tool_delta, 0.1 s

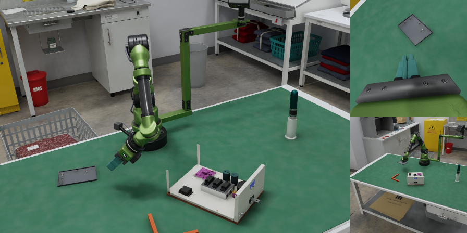R -262 808 1197, -69 72 14, 26 7 96, 5. Camera 905, -2 46 89, 100 4 0

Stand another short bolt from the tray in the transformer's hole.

R467504459497483506501
